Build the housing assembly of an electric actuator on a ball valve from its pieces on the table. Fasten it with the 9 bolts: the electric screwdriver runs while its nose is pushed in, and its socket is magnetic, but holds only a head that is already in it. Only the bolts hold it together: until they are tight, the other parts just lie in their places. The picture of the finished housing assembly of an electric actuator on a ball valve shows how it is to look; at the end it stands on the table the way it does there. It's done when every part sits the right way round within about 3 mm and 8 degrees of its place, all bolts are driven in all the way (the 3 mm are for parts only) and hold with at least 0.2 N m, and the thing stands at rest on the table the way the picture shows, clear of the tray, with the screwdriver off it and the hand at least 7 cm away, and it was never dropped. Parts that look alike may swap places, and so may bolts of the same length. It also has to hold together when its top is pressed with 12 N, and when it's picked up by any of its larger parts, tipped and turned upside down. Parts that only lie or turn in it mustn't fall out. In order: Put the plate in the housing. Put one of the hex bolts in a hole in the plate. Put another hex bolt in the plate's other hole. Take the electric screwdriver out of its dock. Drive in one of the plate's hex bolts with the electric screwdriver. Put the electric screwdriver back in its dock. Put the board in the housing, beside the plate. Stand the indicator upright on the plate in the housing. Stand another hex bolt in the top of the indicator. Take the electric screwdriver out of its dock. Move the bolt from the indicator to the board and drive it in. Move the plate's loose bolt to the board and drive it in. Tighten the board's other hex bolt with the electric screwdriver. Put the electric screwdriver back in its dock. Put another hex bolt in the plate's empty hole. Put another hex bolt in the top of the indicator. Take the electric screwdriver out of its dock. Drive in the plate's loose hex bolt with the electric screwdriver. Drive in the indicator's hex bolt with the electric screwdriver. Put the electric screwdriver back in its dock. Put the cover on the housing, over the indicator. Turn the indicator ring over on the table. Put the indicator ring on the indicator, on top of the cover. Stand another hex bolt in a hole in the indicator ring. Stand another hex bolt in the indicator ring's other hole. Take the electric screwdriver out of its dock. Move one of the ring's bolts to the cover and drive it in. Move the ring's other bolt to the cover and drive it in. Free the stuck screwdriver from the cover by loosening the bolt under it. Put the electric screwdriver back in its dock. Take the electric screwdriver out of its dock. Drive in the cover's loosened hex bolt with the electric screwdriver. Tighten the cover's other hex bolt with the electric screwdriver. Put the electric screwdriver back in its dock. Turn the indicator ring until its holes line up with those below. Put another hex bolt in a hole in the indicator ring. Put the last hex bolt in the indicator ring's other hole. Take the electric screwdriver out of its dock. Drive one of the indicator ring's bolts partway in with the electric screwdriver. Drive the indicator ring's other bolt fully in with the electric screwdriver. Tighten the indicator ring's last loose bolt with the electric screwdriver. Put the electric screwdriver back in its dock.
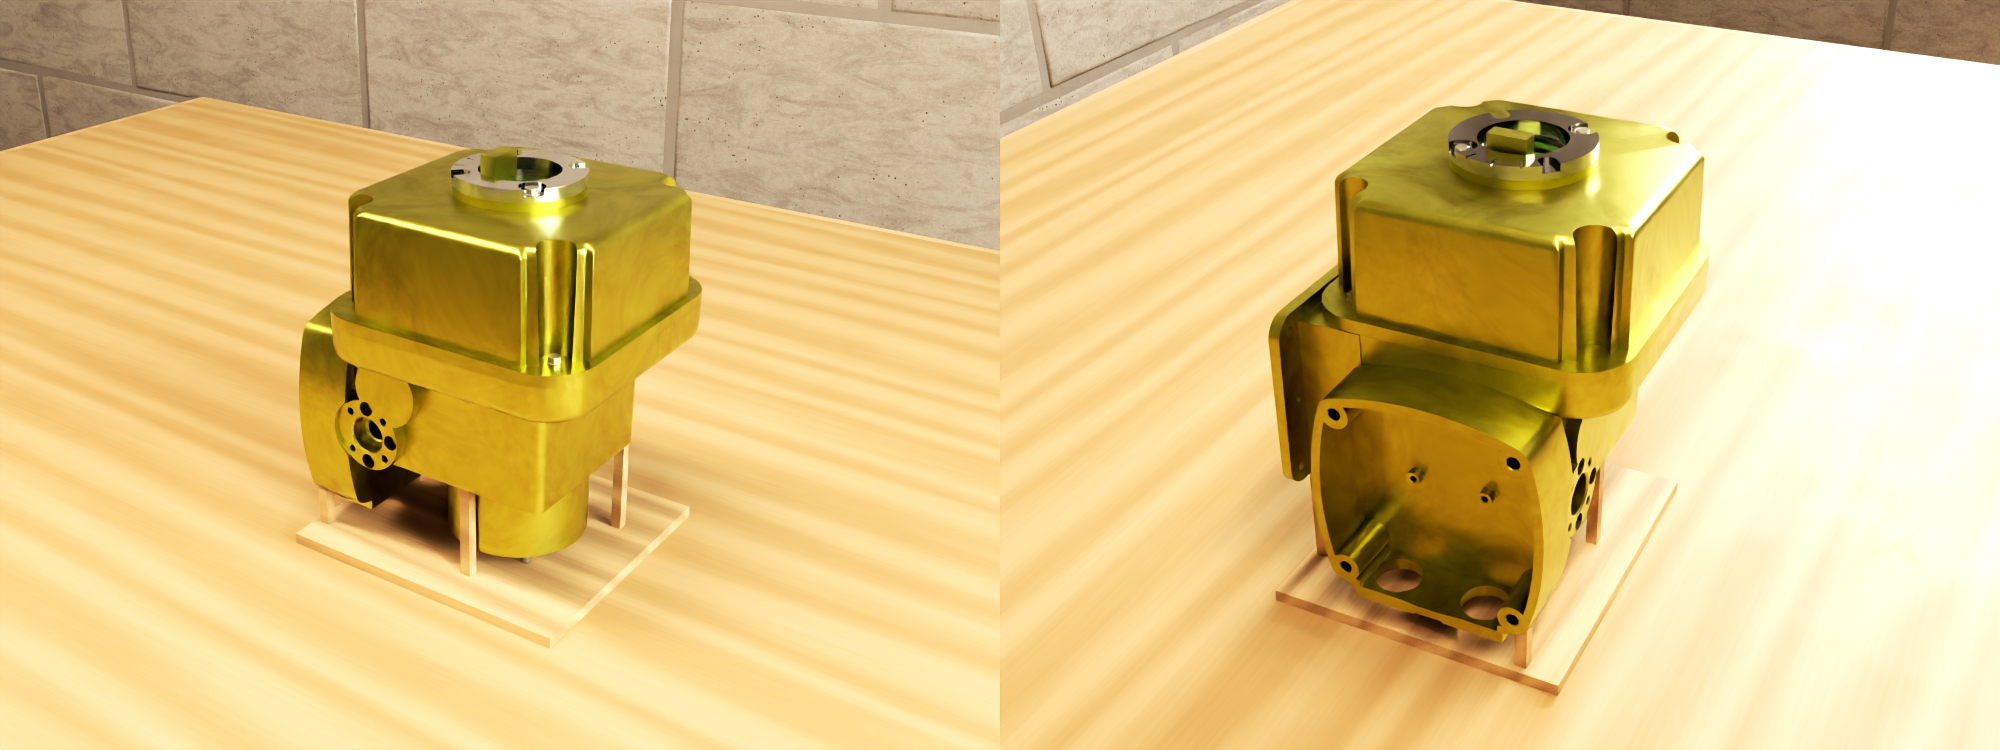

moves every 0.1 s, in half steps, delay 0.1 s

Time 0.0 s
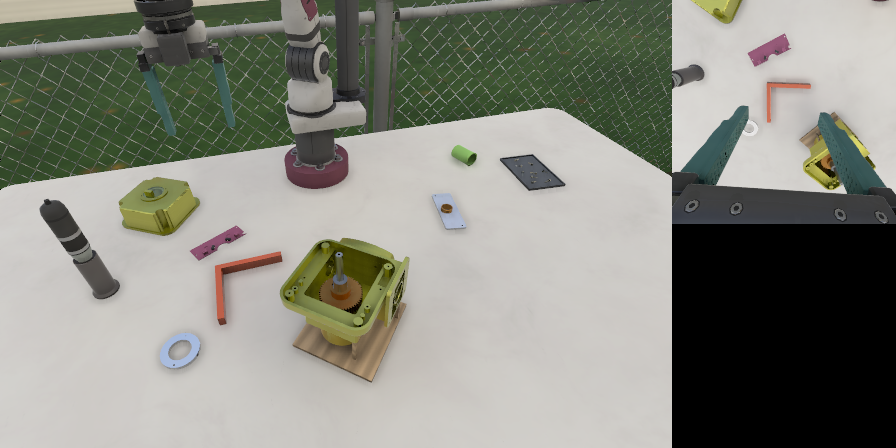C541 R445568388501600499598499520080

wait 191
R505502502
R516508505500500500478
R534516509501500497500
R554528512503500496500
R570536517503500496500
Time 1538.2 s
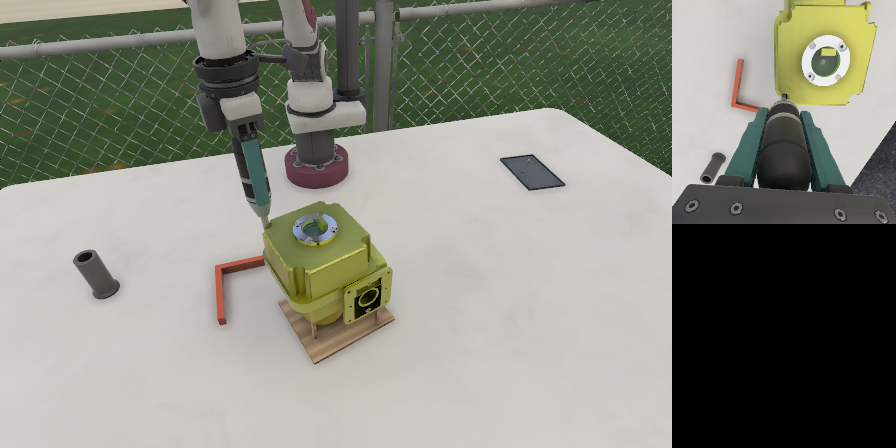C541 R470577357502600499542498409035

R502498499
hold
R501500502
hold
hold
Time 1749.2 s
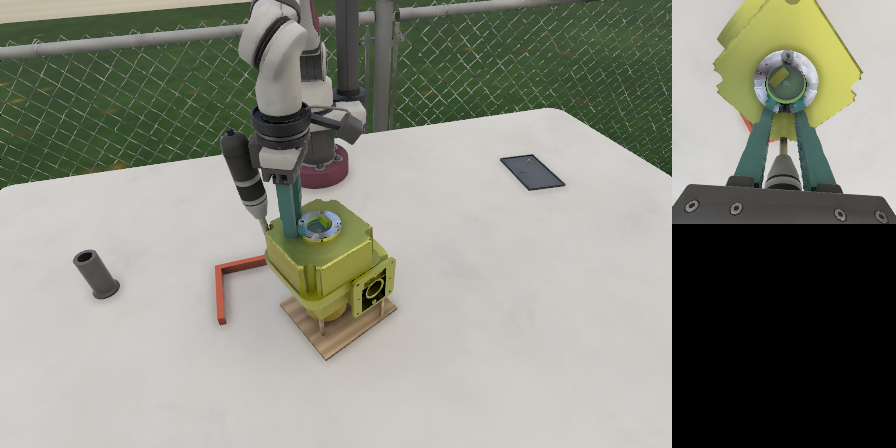C541 R481591355496600503482502402025

R495510498503502505500
R493510499503502505500
R493508499503502505500
R493508499501502506500
R493508499501500506500
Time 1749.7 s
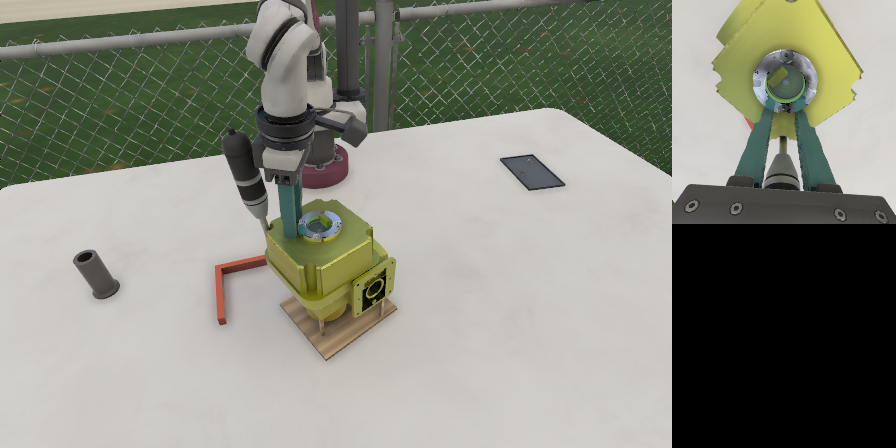C541 R481591355492600504482503402025

R495508498502500508500
R496506500504502507500
R496506500503502505500
R496506500501502506500
R496506500501500506500
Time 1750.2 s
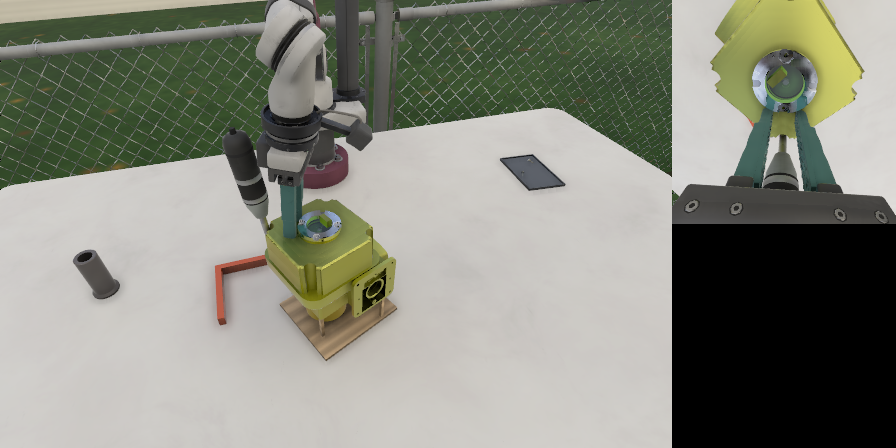C541 R481591355488599505481503402025

R496504500503500505500
R496502500
R496500500
R496498500
R498494501
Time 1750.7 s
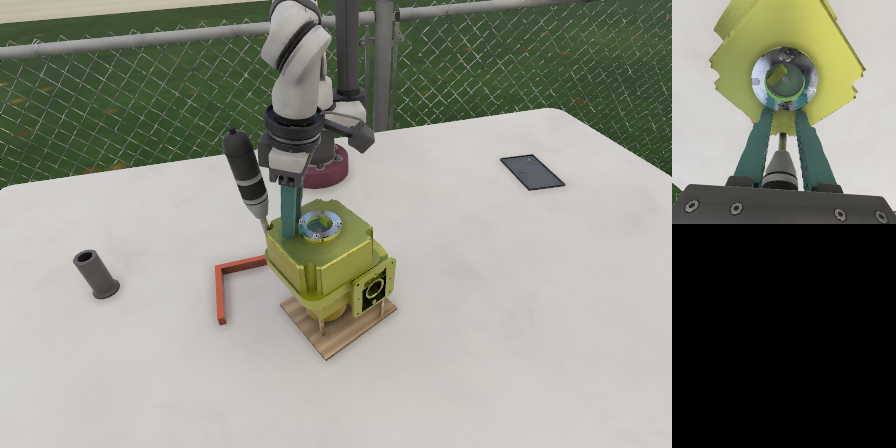C541 R480591355486599506482503402025

R500492500
R500490500
R500488500
R500488500
R500490500
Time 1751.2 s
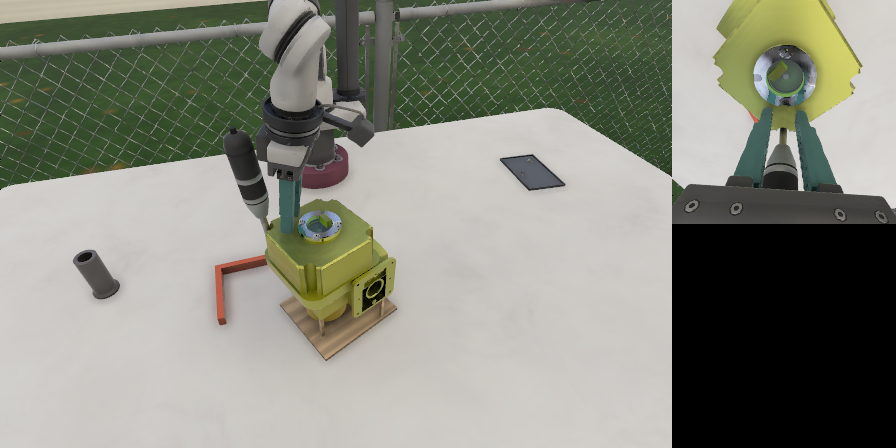C541 R480588355486599506481504402025

R500492500
hold
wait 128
R500498500
R502494499
R504488500
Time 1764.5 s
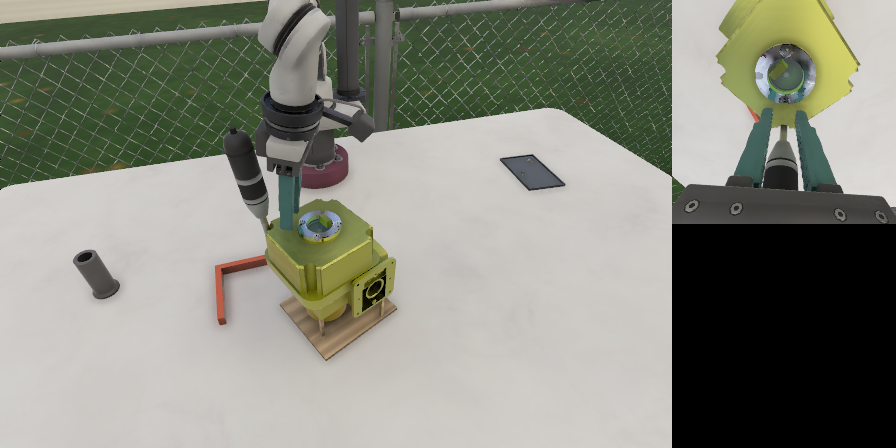C541 R480587355486599506481504402025

R509482500
R511476499
R512470498
R511470499500496500500
R509470504501490497530
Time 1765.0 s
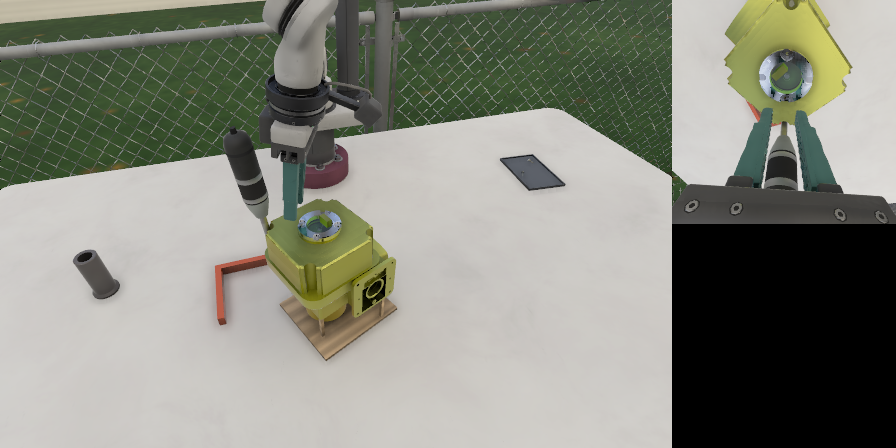C541 R483581354486599506482503402025

R502470512503476494500
R494468519507460492500
R487472527508444489500
R482476535509432486500
R482480537506426485500
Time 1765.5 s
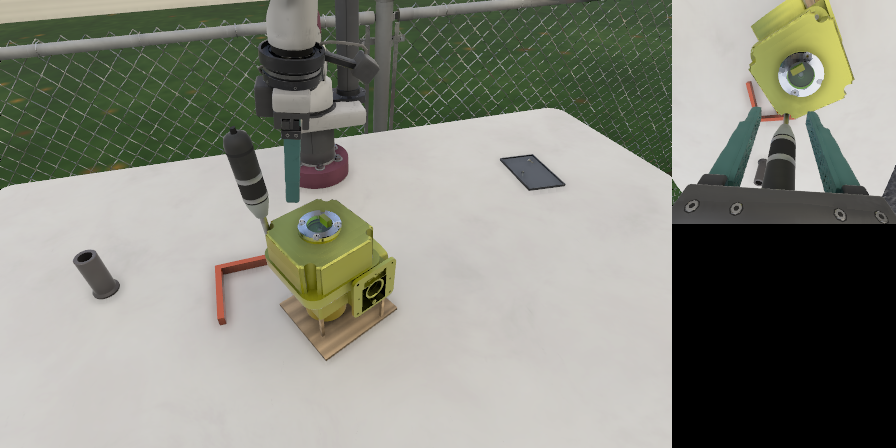C541 R482573359491599505516507402055

R480484538505426484500
R478492539503426485500
R479500541501424486500
R479508541500424487500
R480514538498426488500
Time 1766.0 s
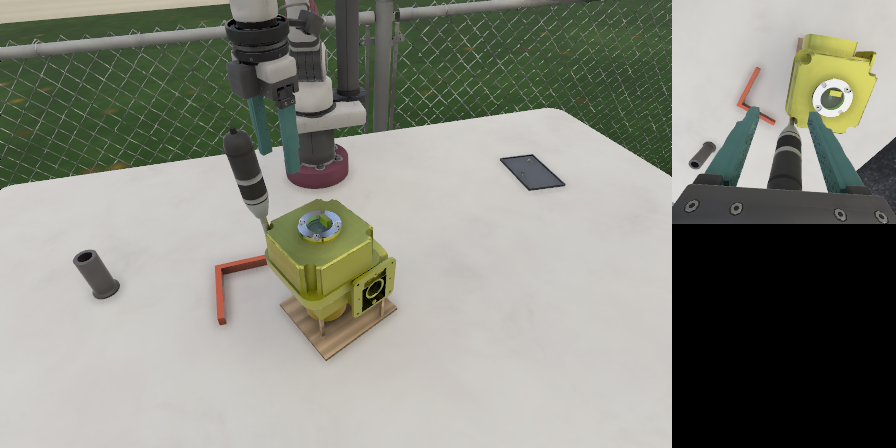C541 R476571369502600503576501434055

R481518533494432489500
R482518526494438489500
R486514512496454493500
R490510499498472496500
R495506487499486498500
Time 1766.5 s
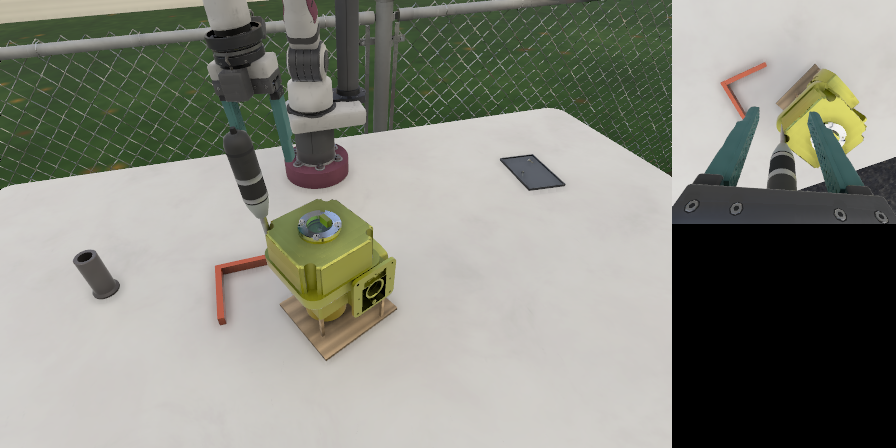C541 R472575375510600501598491482055

R496502480
R496500480
R497500486
R499498494498500501500
hold
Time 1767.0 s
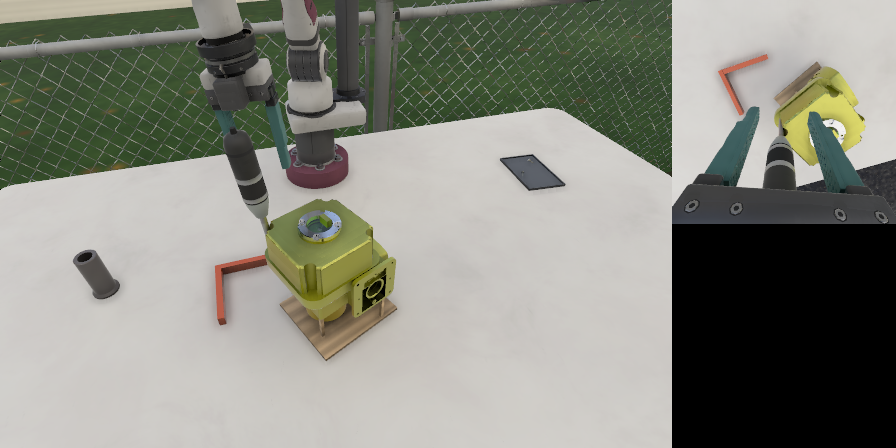C541 R471575371510599501598490486055

hold
hold
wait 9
R501500497
R499502494
R498502492
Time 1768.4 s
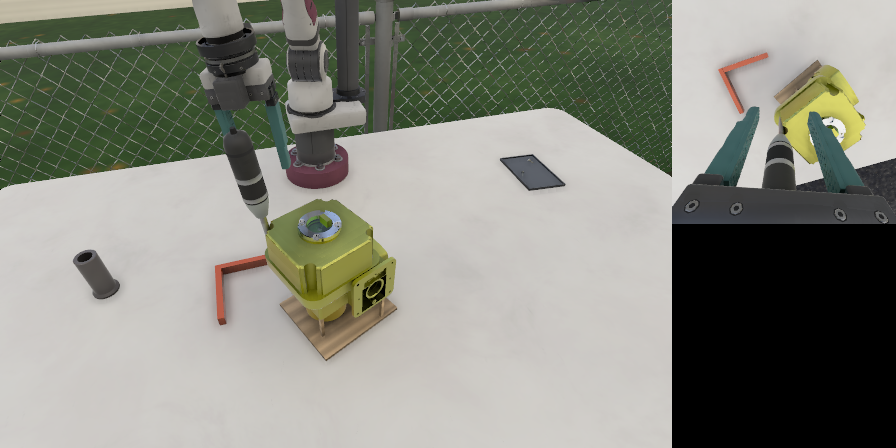C541 R471575370510600501599490486055

R499500489
R498500488
R498500488
R498500488
R501502488
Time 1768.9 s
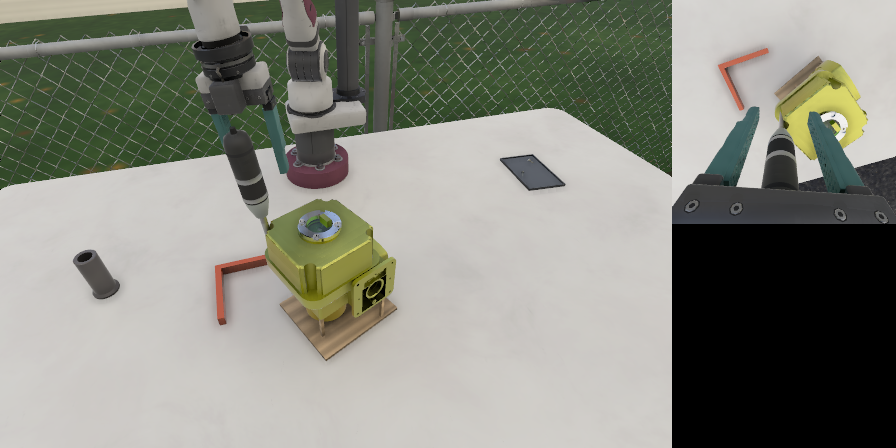C541 R471575367510599501599490486055

R499502489
R498500488
R498500488
R499500489498500501500
R499500489
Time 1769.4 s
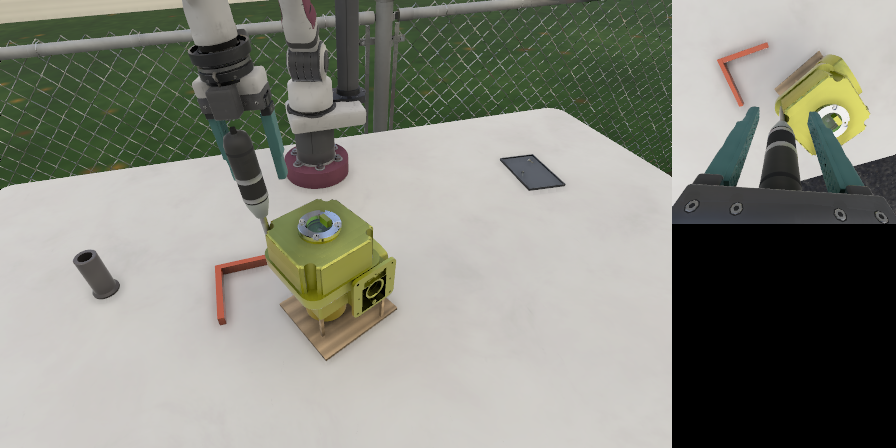C541 R470576364510600501599490486055

R498500488
R498500488
R498500488
R498500488
R498500488
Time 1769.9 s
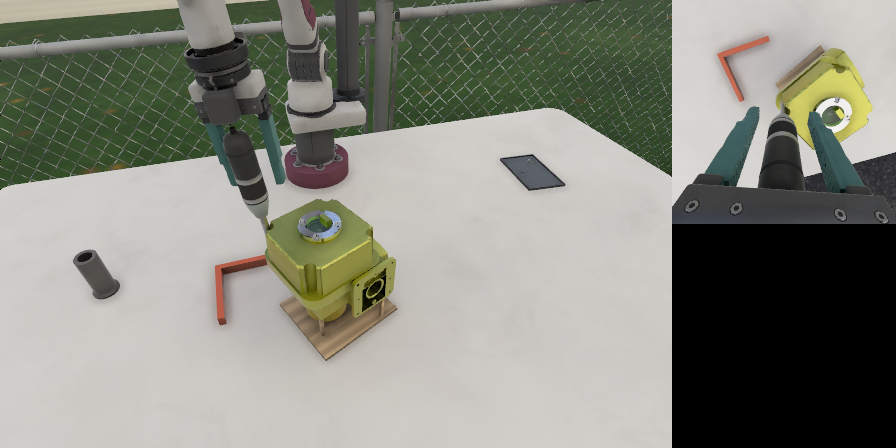C541 R470576361510600500599491486055

R498500488
R498500488
R498500488
R499500489
R499502489
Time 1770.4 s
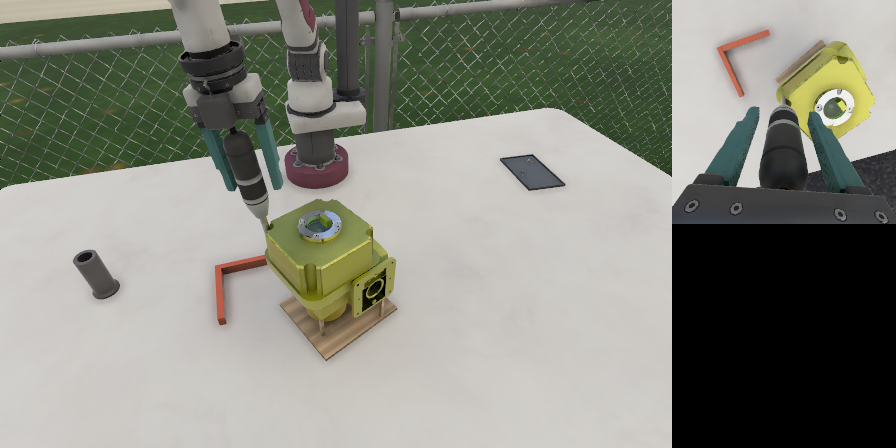C541 R469576358510600500599491486055

R499502489500500500488
R500502491
R499504494
R501506497
R500506500
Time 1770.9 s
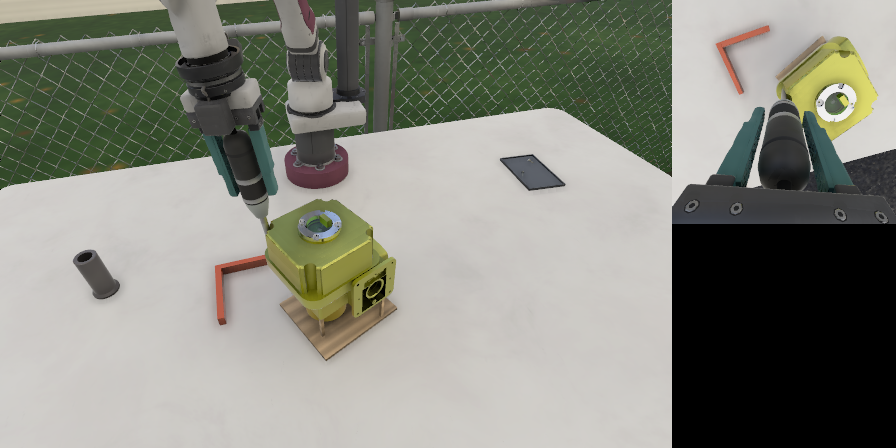C541 R469577356510600501599490486043

R500504500
R500504500
hold
R500502500
hold
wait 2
